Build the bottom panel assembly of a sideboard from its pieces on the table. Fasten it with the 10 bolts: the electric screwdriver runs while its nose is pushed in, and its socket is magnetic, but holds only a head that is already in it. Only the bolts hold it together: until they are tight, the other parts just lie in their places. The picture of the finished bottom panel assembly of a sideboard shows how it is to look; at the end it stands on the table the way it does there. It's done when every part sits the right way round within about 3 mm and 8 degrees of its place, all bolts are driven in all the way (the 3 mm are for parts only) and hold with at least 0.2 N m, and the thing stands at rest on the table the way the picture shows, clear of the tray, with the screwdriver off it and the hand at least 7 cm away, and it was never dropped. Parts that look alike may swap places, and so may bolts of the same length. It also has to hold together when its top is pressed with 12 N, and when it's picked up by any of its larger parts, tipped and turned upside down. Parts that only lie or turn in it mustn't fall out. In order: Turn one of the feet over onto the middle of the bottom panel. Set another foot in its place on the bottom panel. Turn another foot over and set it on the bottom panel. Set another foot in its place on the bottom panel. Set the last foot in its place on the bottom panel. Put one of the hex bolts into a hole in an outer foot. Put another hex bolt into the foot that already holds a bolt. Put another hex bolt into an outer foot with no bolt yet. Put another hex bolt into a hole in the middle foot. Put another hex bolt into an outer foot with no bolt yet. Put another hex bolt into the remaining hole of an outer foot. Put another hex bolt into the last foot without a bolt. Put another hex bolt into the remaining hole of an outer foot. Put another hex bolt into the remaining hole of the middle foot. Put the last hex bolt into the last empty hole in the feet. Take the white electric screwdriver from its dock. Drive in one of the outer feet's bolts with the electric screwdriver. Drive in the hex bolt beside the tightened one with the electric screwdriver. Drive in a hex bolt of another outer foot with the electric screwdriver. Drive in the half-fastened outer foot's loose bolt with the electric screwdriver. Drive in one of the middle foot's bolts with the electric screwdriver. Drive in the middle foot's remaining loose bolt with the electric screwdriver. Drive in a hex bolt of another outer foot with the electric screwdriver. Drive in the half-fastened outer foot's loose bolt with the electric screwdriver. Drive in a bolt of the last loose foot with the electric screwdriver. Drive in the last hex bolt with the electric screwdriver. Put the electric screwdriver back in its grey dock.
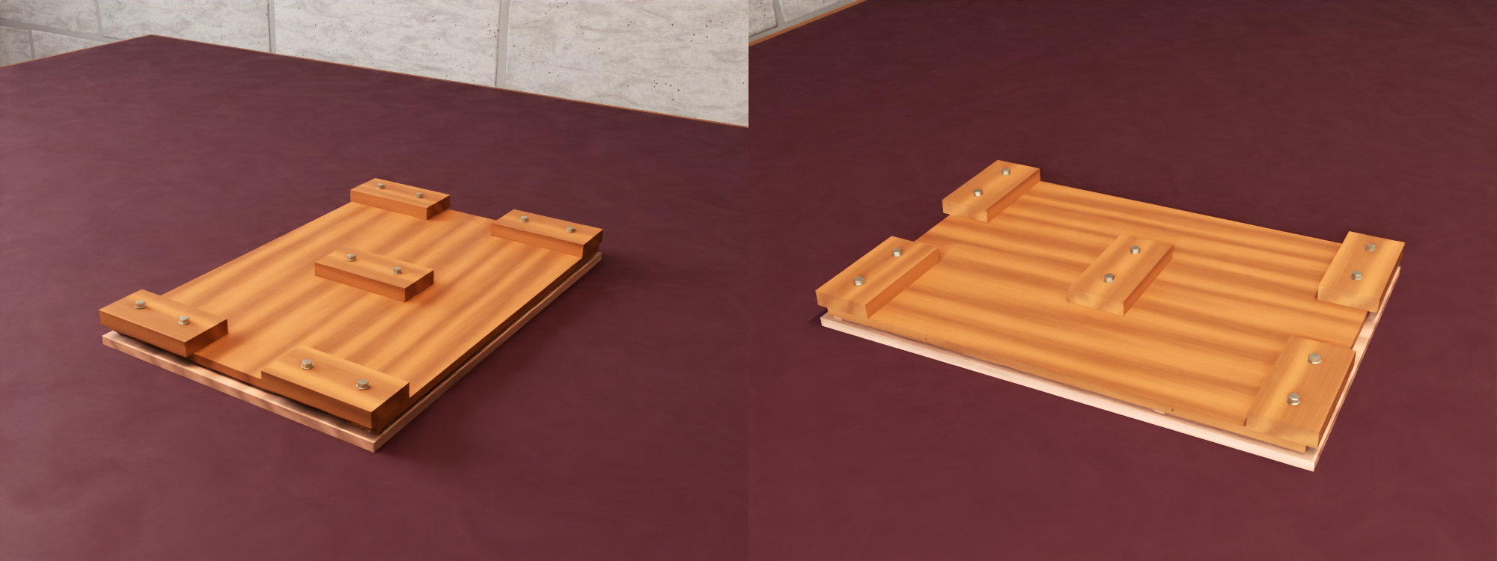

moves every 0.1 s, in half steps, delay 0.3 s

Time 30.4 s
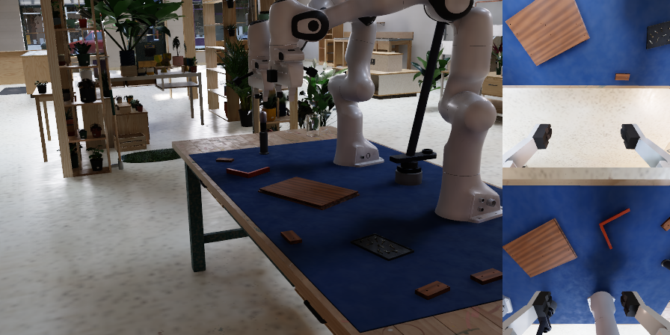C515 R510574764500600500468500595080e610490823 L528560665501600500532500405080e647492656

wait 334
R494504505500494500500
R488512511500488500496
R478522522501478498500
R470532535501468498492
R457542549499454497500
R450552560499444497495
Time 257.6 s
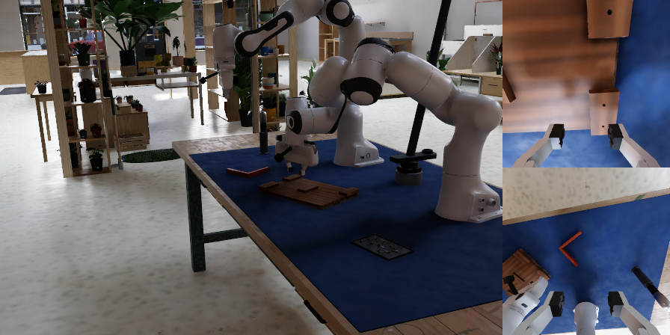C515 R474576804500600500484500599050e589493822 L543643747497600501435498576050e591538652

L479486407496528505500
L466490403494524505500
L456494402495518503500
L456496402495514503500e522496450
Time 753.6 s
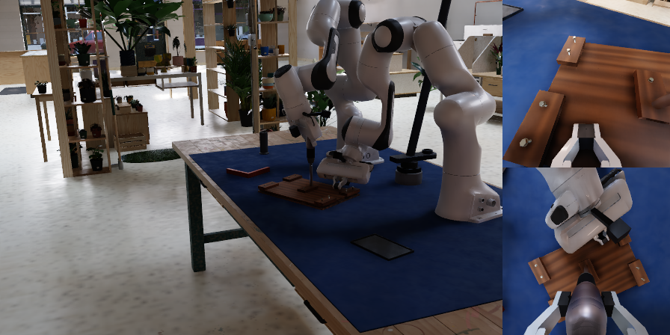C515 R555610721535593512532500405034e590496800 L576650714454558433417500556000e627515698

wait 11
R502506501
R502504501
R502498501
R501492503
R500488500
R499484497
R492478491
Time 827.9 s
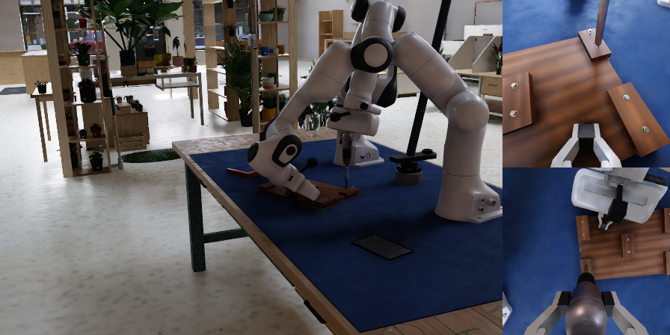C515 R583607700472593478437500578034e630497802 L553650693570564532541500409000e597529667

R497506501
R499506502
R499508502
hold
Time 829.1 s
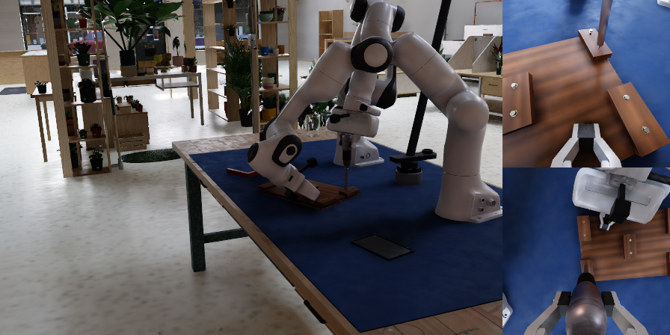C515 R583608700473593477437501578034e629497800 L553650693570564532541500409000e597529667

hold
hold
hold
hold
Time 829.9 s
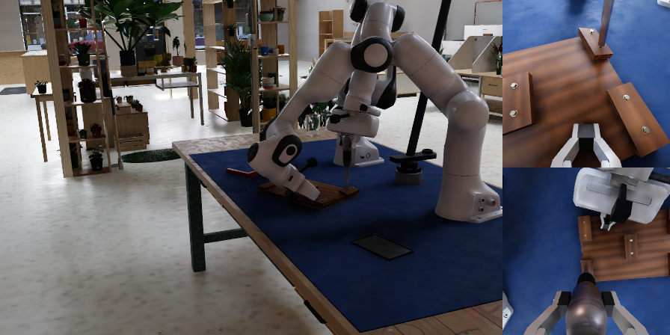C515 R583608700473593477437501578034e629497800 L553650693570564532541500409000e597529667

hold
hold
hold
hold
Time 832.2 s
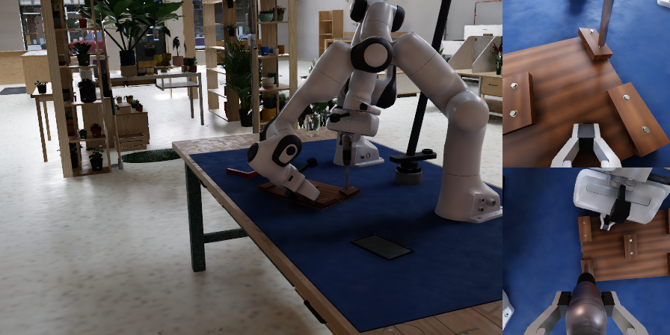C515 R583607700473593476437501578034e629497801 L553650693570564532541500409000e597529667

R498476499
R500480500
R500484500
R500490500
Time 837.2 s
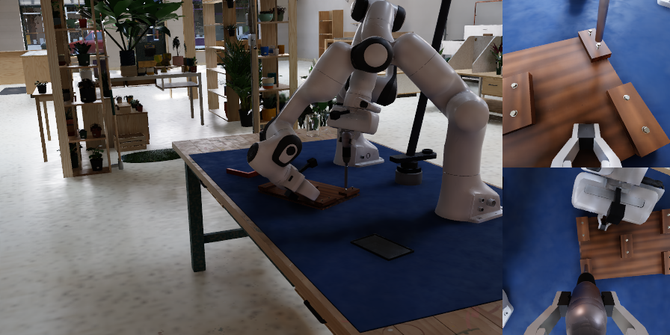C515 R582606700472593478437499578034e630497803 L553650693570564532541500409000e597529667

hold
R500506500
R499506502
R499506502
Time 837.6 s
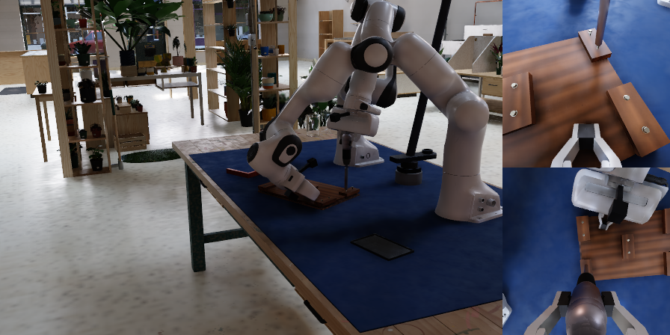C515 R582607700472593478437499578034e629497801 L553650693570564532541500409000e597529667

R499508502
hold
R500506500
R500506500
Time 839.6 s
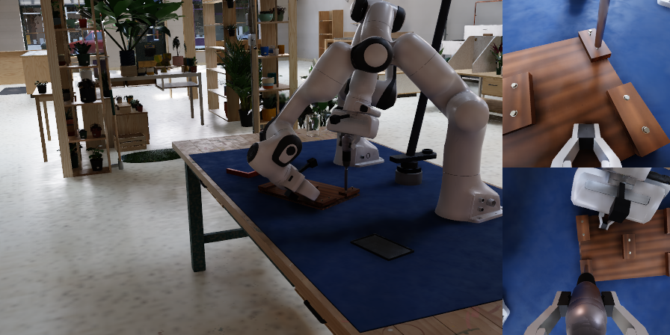C515 R582609700472593478437499578034e629497800 L553650693570564532541500409000e597529667

hold
hold
hold
hold
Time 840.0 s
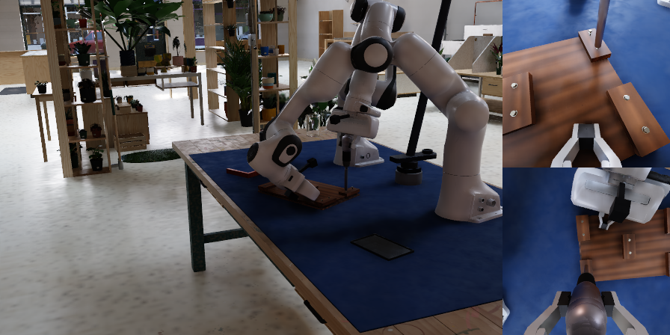C515 R582609700472593478437499578034e629497800 L553650693570564532541500409000e597529667

hold
hold
hold
hold
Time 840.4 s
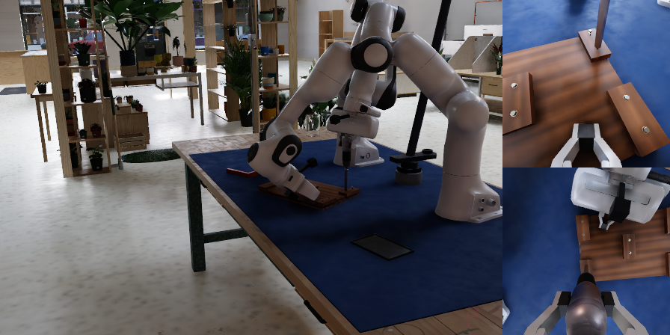C515 R582609700472593478437499578034e629497800 L553650693570564532541500409000e597529667

hold
hold
hold
hold
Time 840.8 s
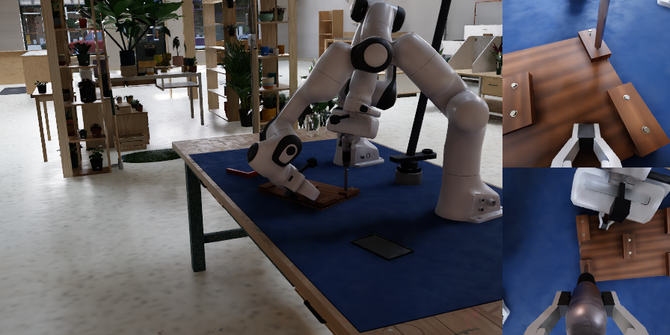C515 R582609700472593478437499578034e629497800 L553650693570564532541500409000e597529667

hold
hold
R500506500
hold
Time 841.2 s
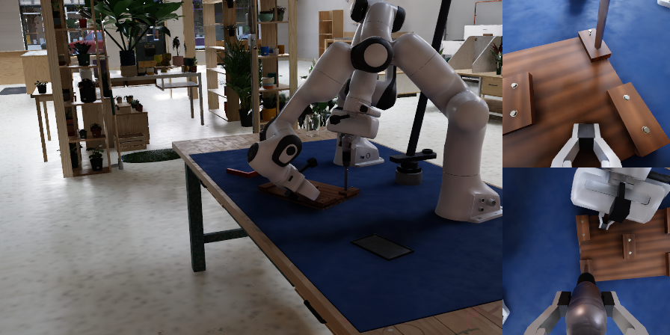C515 R582609700472593478437499578034e629497800 L553650693570564532541500409000e597529667

R499506502
R499506502
hold
hold
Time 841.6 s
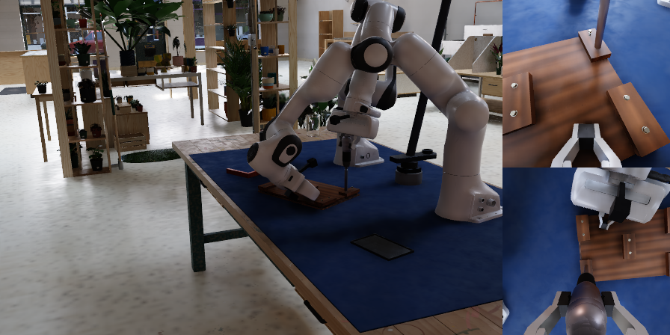C515 R582609700472593478437499578034e629497800 L553650693570564532541500409000e597529667

hold
hold
R500506500
hold
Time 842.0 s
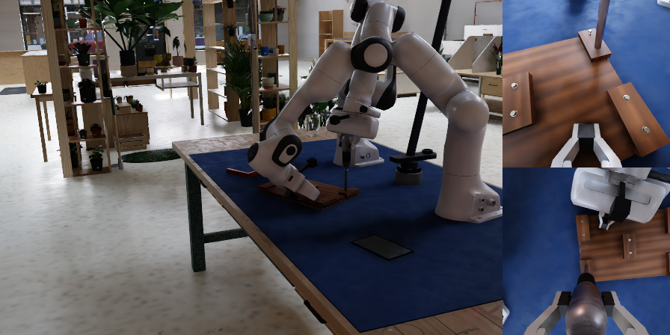C515 R582609700472593478437499578034e629497800 L553650693570564532541500409000e597529667

hold
hold
R499506502
hold
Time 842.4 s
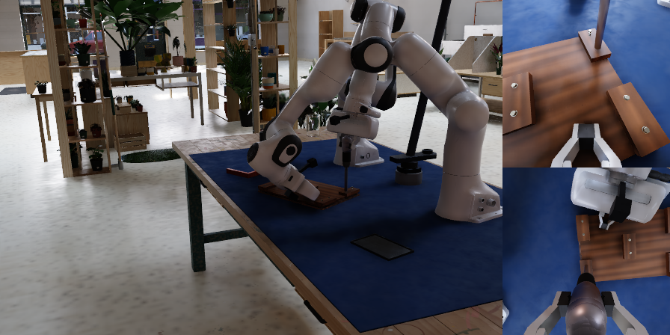C515 R582609700472594478437499578034e629497799 L553650693570564532541500409000e597529667

hold
hold
hold
hold
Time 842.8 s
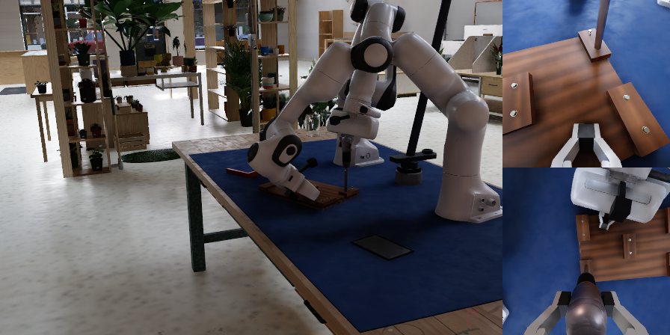C515 R582610700472593478437499578034e629497799 L553650693570564532541500409000e597529667

hold
hold
hold
hold
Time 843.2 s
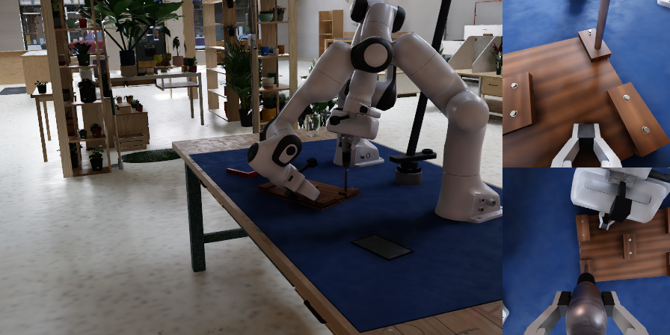C515 R582610700472593478437499578034e629497799 L553650693570564532541500409000e597529667

hold
hold
R499506502
hold
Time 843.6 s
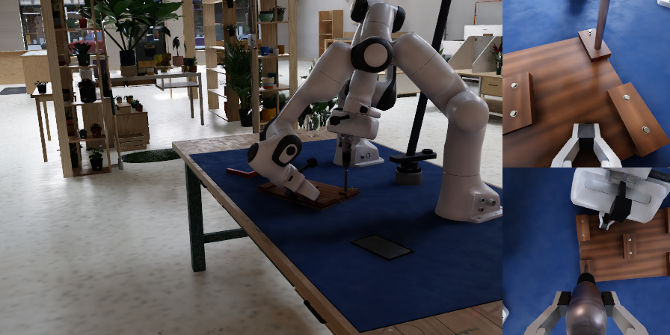C515 R582610700472593478437499578034e629497799 L553650693570564532541500409000e597529667

hold
hold
hold
R500506500
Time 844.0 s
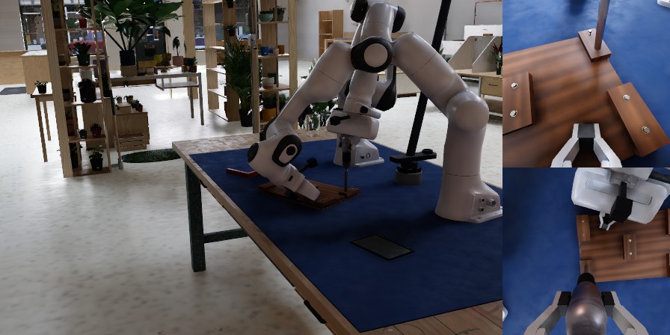C515 R582610700472593478436499577034e629497799 L553650693570564532541500409000e597529667

hold
hold
hold
hold
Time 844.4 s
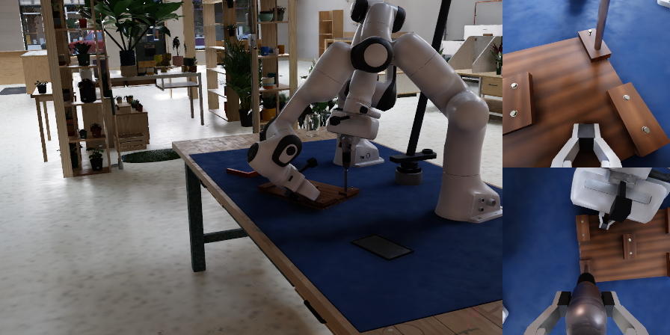C515 R582610700472593478437499578034e629498799 L553650693570564532541500409000e597529667

hold
R499506502
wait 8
R499508502
hold
hold
hold
hold
hold
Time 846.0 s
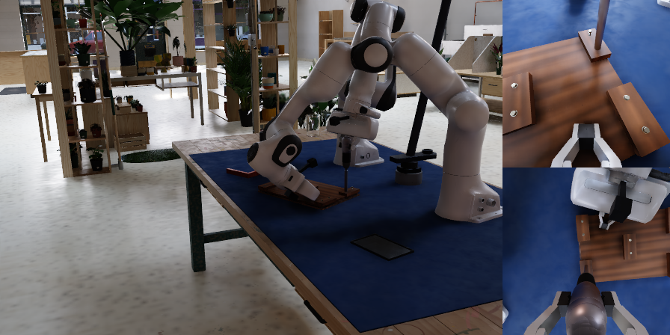C515 R582610700472593478437499578034e629498799 L553650693570564532541500409000e597529667

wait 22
R501506503
R501504503
R501500503
R499496502
R500494500
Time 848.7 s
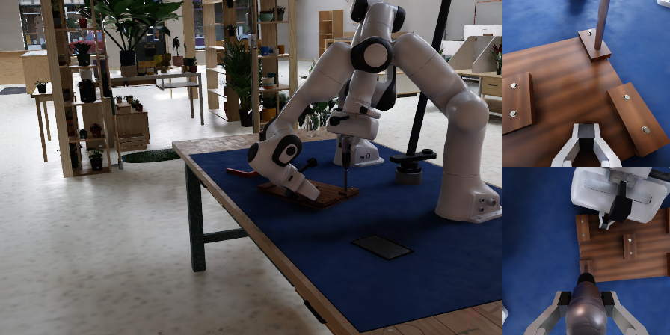C515 R582610700472593478437499578034e629498799 L553650693570564532541500409000e597529667

R500488500
R500480500
R502472501
R507466504
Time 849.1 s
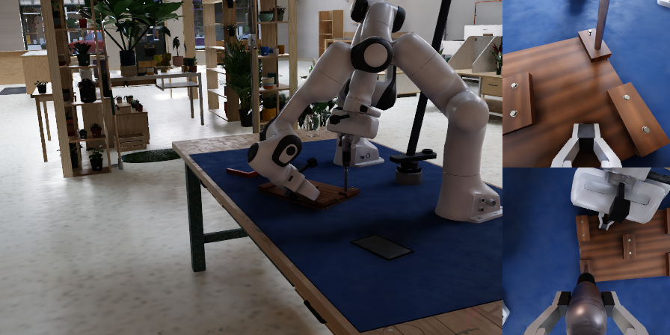C515 R582609700472593478437500578034e629497800 L553650693570564532541500409000e597529667

R512466510
R518472516
R523480520
R525488521
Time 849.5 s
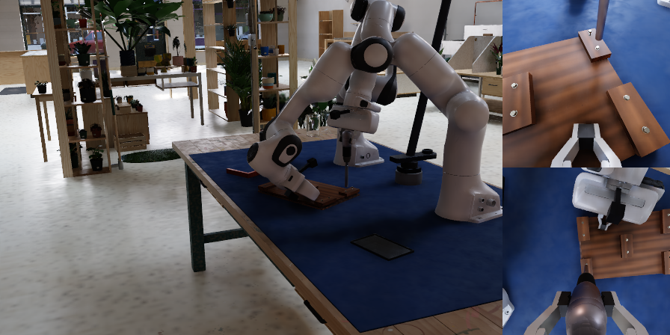C515 R583604701472593477437500578034e630496804 L553650693570564532541500409000e597529667

R521498519
R514506515
R508508509
R505504504
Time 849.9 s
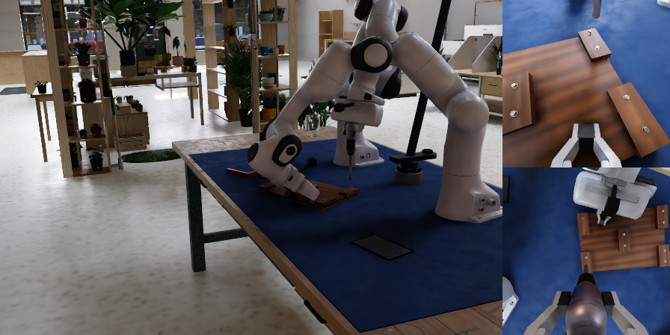C515 R587599705472593477437500578034e635496811 L553650693570564532541500409000e597529667

hold
R500498500
hold
hold
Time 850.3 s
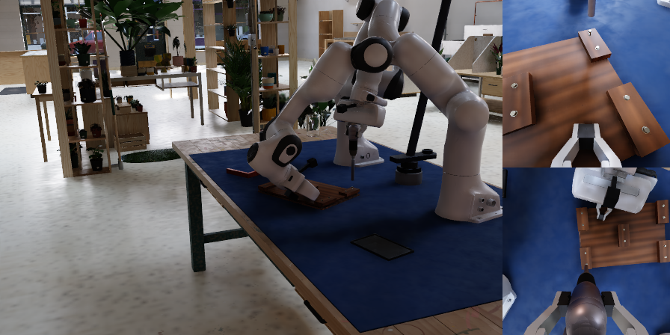C515 R589601707472593478437500578034e637497813 L553650693570564532541500409000e597529667

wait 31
R500500500
R500504500
R500510500
R500516500
R500520500
R499520502
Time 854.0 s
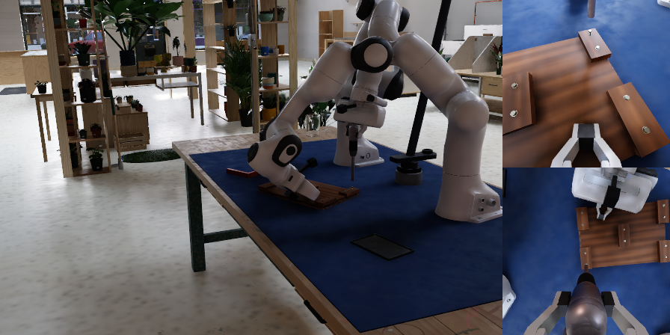C515 R589601707472593478437500578034e637497813 L553650693570564532541500409000e597529667

R499516502
R500512500
R500508500
R500506500
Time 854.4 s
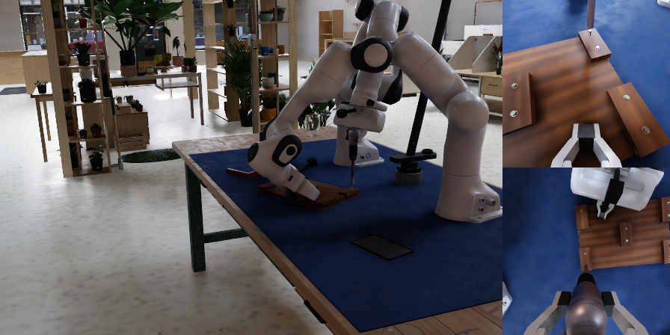C515 R589606707472593478437500578034e635497810 L553650693570564532541500409000e597529667

R499506502
hold
R501506503
hold
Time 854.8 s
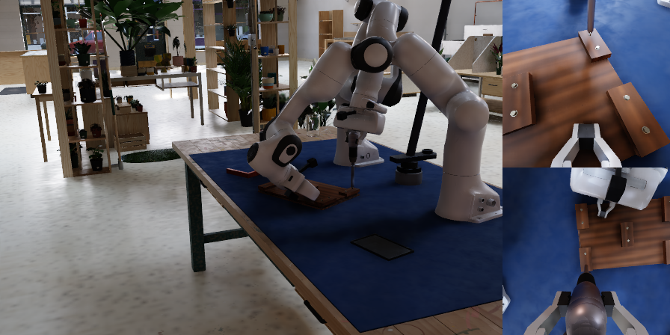C515 R589607707472593478437499578034e634497808 L553650693570564532541500409000e597529667

R499506502
R499508502
hold
R499506502
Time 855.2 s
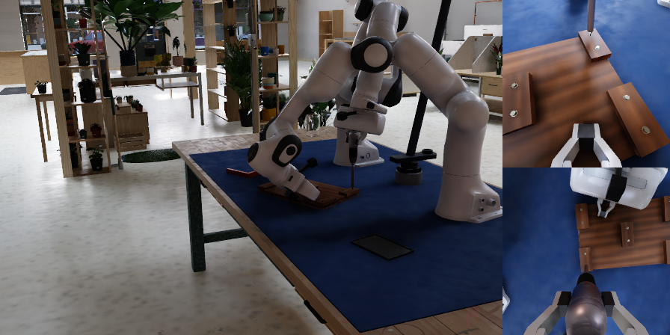C515 R589607707472593478437499578034e635497808 L553650693570564532541500409000e597529667

R499508502
hold
R502508501
hold
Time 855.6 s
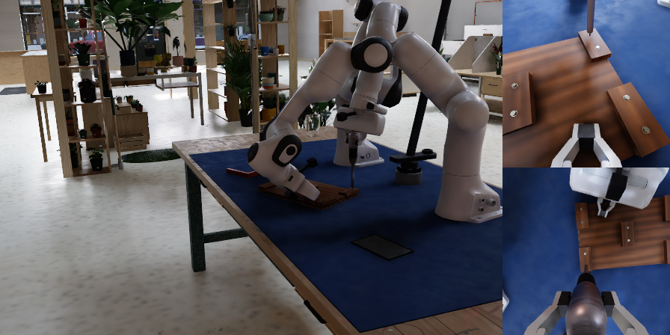C515 R589608707472593478437499578034e634497808 L553650693570564532541500409000e597529667

R499508502
R499506502498500499500
hold
hold
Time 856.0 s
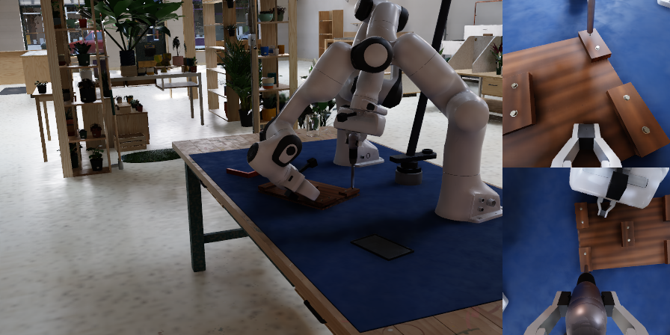C515 R589608707471593478437499578034e634497807 L553650693570564532541500409000e597529667

hold
R499508502
hold
hold
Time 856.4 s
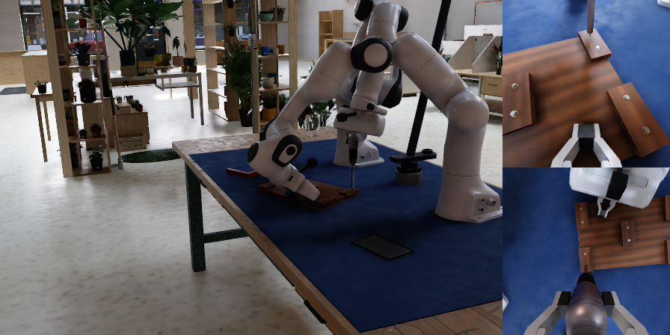C515 R589608707472593478437499578034e634497807 L553650693570564532541500409000e597529667

hold
hold
hold
hold
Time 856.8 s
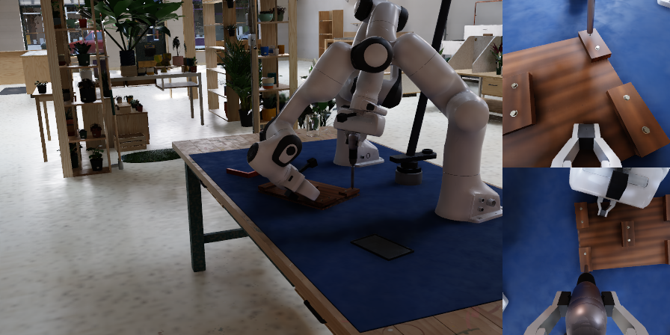C515 R589609707472593478437499578034e634497807 L553650693570564532541500409000e597529667

hold
hold
R500506500
hold
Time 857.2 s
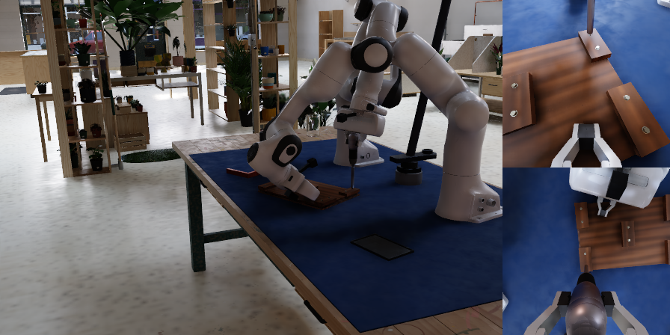C515 R589609707472593478437499578034e634497807 L553650693570564532541500409000e597529667

hold
R499506502
hold
hold
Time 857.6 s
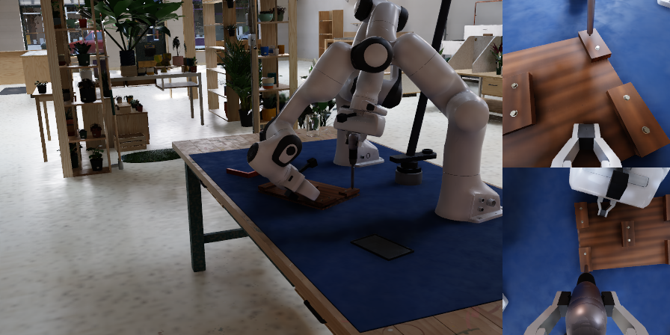C515 R589609707472593478437499578034e634497807 L553650693570564532541500409000e597529667

hold
hold
hold
hold
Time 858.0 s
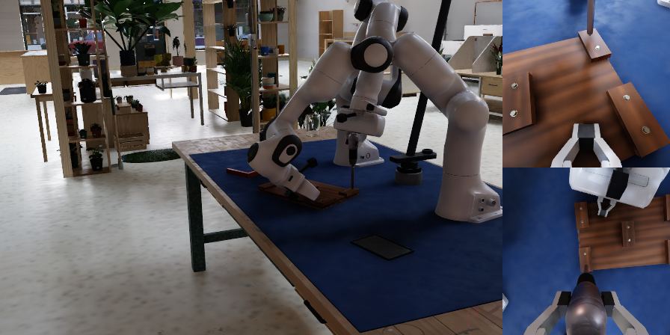C515 R589609707472593478437499578034e634497807 L553650693570564532541500409000e597529667

hold
hold
hold
R500506500
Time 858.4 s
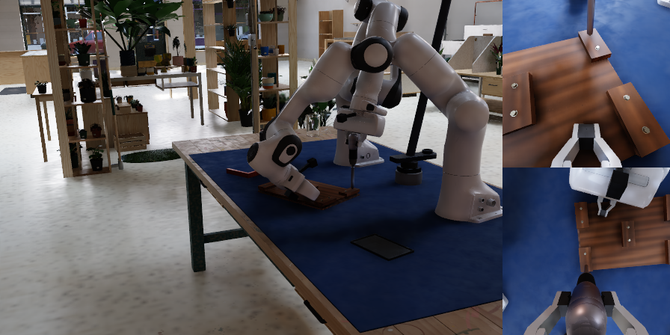C515 R589609707472593478437499578034e634497807 L553650693570564532541500409000e597529667

hold
hold
R499506502
hold
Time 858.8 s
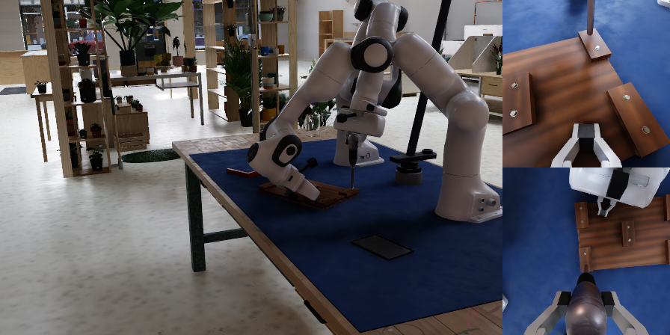C515 R589609707472593478437499578034e634497807 L553650693570564532541500409000e597529667

hold
hold
hold
hold
